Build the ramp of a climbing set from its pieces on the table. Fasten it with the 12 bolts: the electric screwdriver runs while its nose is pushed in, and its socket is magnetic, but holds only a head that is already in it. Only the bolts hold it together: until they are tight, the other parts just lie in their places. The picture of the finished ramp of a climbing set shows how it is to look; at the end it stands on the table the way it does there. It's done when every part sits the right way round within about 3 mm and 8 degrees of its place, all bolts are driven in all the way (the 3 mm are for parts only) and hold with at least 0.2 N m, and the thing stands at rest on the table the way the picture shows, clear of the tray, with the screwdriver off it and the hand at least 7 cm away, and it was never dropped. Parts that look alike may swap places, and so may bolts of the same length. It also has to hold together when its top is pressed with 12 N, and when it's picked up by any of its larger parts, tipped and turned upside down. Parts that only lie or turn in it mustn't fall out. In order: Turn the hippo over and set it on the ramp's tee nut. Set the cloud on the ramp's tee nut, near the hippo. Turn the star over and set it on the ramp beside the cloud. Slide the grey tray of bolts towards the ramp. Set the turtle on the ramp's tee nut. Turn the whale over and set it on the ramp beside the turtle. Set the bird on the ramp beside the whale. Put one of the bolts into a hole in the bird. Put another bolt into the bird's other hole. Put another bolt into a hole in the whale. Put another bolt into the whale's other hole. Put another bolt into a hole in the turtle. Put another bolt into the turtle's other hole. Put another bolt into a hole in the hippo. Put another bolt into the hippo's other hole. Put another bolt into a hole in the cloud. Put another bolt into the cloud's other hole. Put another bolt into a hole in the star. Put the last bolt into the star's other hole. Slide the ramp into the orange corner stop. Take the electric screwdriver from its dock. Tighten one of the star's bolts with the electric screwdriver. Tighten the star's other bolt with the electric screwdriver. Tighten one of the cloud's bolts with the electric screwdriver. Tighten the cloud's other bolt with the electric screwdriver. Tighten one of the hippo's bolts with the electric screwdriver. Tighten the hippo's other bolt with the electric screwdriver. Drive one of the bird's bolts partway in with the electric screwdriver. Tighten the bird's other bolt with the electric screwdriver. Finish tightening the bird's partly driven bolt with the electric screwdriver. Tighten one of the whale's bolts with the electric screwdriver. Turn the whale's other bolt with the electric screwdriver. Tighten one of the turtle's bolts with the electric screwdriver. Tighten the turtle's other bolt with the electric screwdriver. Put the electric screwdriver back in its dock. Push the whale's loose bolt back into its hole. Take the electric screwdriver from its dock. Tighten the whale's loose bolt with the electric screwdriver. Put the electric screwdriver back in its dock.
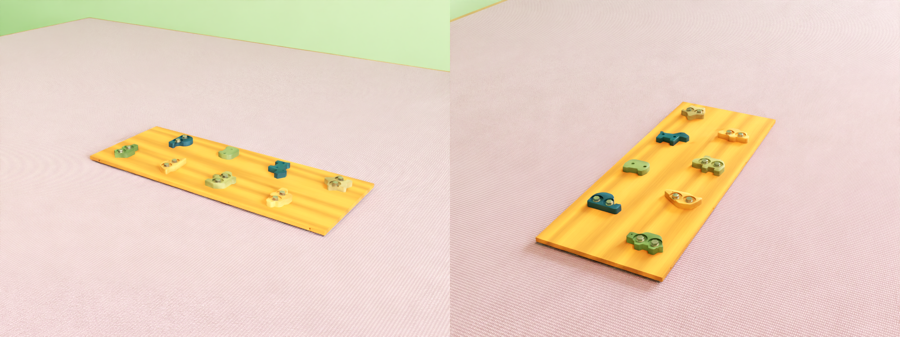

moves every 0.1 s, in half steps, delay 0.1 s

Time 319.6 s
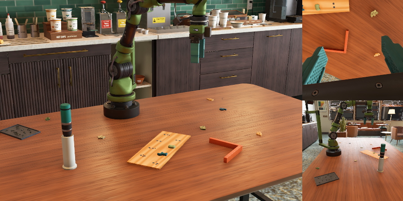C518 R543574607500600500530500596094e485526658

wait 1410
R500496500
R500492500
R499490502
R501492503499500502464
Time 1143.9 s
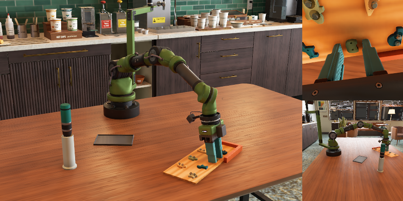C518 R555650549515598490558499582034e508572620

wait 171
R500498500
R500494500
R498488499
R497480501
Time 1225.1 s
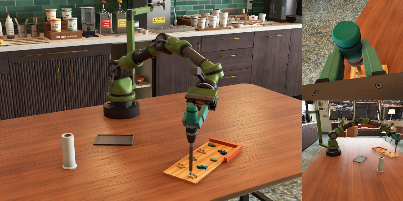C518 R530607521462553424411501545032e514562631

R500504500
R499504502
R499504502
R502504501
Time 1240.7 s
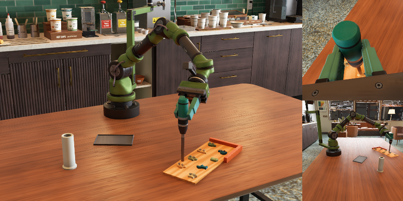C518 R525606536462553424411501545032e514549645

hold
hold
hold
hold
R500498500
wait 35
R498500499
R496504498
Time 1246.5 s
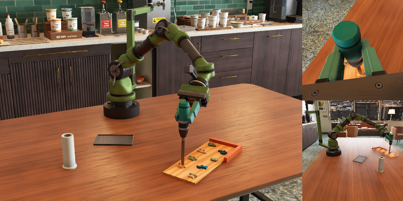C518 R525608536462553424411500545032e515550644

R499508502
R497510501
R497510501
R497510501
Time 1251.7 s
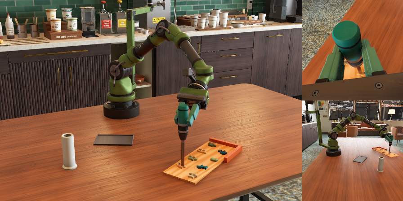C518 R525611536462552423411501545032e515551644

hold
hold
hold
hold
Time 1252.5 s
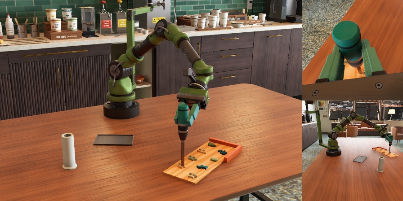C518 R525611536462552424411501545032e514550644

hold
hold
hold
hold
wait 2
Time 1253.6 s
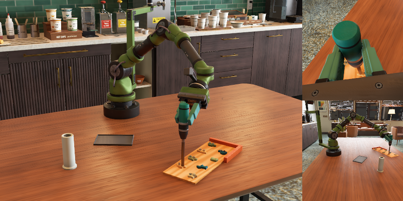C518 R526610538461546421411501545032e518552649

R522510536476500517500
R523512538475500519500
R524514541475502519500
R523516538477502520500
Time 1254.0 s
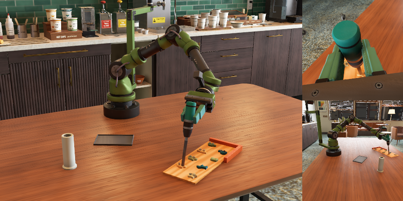C518 R532611546456523413411497545032e529562659

R522520536478502518500
R517516529484502514500
R508506515494500508500
R499494502502500501500
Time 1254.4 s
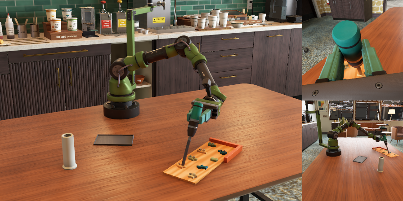C518 R536614553454502411411494546032e535572665

R495484493509502496500
R489474486513502491500
R480464477520500487500
R472466471524500483500
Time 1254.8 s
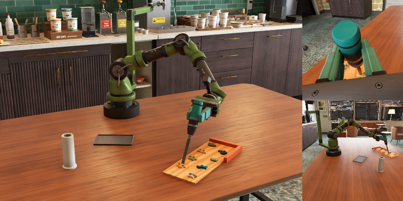C518 R535610550454512412411494546032e530563662

R470478470525500481500
R470488471526500484500
R466492470526500484500
R467496468525500481500
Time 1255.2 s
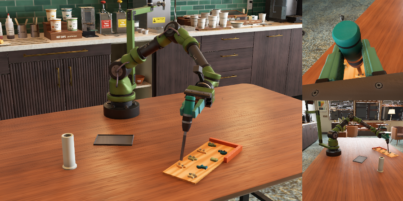C518 R528606544457535417411497545032e520551654

R469498469525500481500
R476498477520500487500
R490500488
R499502497501500498500
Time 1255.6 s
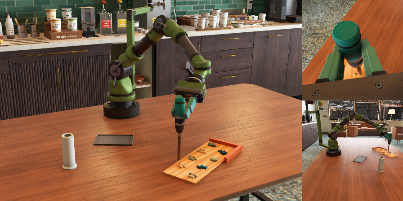C518 R522606538462553424411500545032e512546647

hold
R500500500
hold
hold
hold
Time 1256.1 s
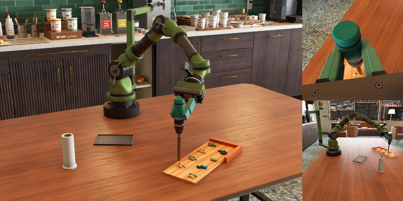C518 R522606538462553424411501545032e512546647

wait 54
R501502498
R502508496
R502510496
R501508498
R500506500
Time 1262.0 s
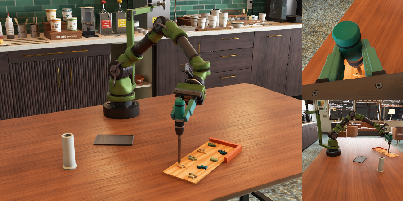C518 R522608538462553424411501545032e513547646

R499506502
R499508502
R499510502
hold
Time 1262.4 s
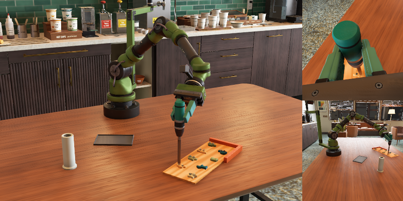C518 R522609538462552424411501545032e513548646

R499508502
R501510503
hold
R499508502
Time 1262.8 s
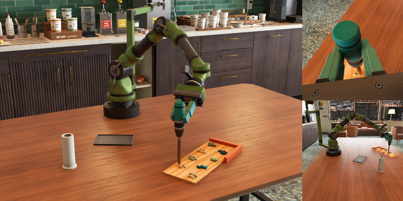C518 R522609538462553424411501545032e513548646

R499508502
R499510502
hold
R499510502
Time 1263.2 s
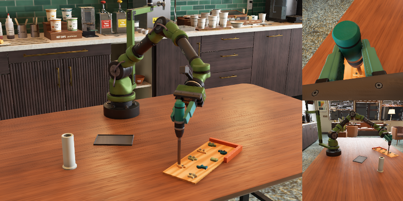C518 R522610538462552424411501545032e513548646

hold
R499510502
R499510502
hold
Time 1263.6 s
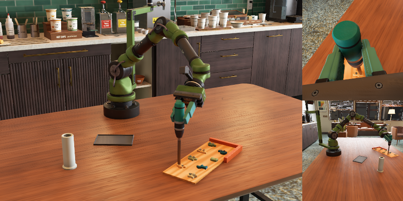C518 R522610538462552424411501545032e513548646

R499510502
R499512502
hold
hold
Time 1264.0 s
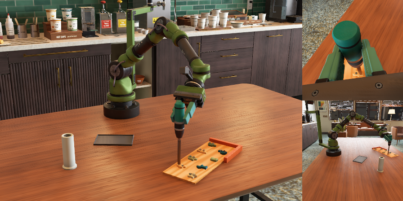C518 R522610538462552424411501545032e513548646

hold
R499512502
hold
hold
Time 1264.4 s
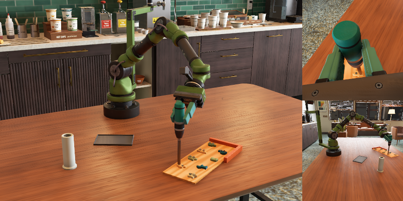C518 R522610538462552424411501545032e514548646

hold
hold
hold
hold
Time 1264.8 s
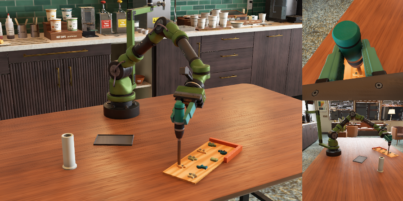C518 R522610538462552424411501545032e514548646

hold
hold
R499512502
hold
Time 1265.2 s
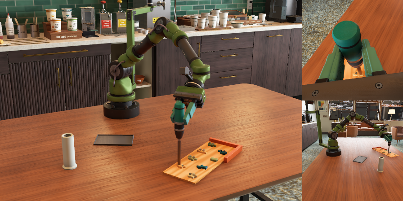C518 R522610538462552424411501545032e514548646

R499512502
hold
hold
hold
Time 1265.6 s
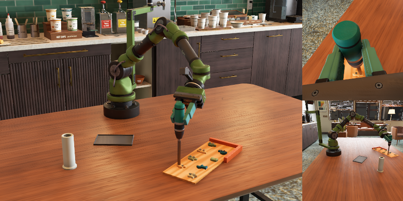C518 R522611538462552424411501545032e514548646

R499512502
hold
hold
hold
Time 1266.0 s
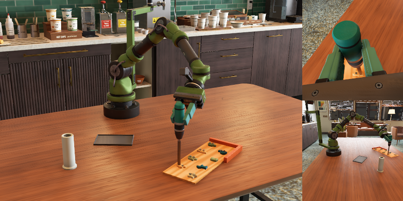C518 R522611538462552424411501545032e514548646

hold
hold
hold
hold
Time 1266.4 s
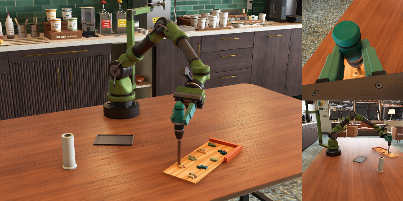C518 R522611538462552424411501545032e514549646

R499512502
hold
hold
hold
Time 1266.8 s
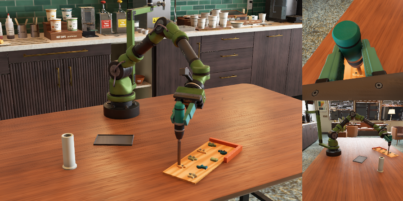C518 R522611538462552424411501545032e514549646

hold
hold
hold
hold
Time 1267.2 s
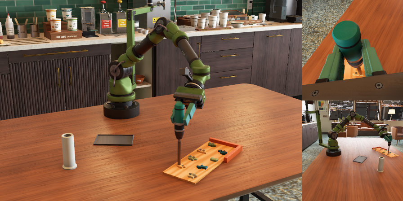C518 R522611538462552424411501545032e514549646

hold
hold
hold
hold
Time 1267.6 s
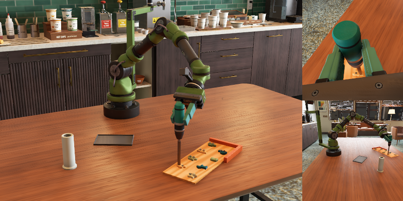C518 R522611538462552424411501545032e514549646

hold
hold
hold
hold
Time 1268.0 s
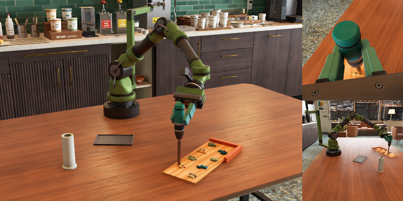C518 R522611538462552424411501545032e514549646

hold
hold
hold
hold
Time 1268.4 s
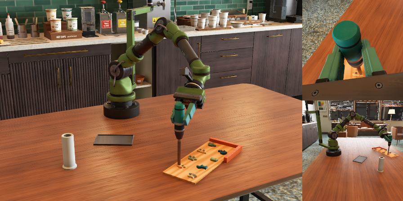C518 R522611538462552424411501545032e514549646

hold
hold
hold
hold
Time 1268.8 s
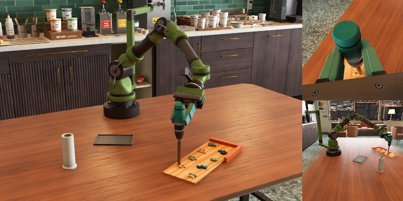C518 R522611538462552424411501545032e514549646

hold
hold
hold
hold
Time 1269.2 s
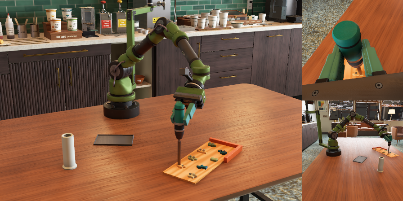C518 R522611538462552424411501545032e514549646

hold
hold
hold
hold
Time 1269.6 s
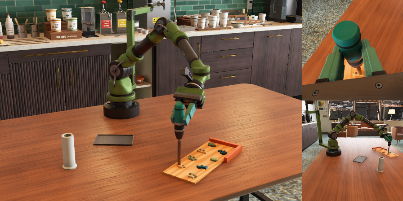C518 R522611538462552424411501545032e514549646

hold
hold
hold
hold
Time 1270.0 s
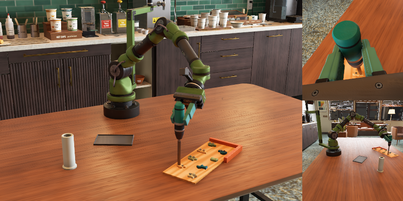C518 R522611538462552424411501545032e514549646

hold
hold
hold
hold
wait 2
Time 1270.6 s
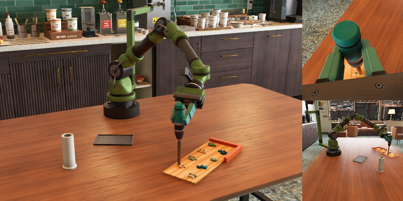C518 R522611538462552424411501545032e514549646

hold
hold
hold
hold
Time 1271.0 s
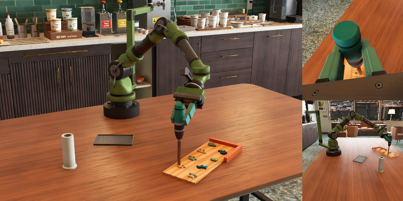C518 R522611538462552424411501545032e514549646

hold
hold
hold
hold
hold
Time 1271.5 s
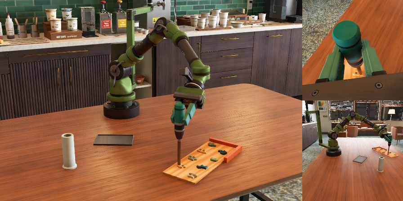C518 R522611538462552424411501545032e514549646

hold
hold
hold
hold
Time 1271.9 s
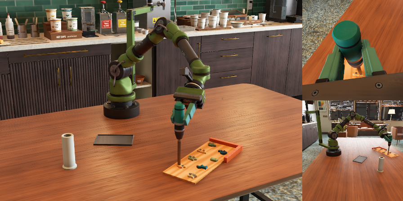C518 R522611538462552424411501545032e514549646

hold
hold
hold
hold
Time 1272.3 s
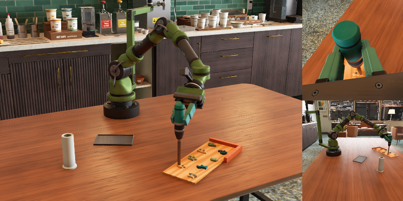C518 R522611538462552424411501545032e514549646

hold
hold
hold
hold
hold
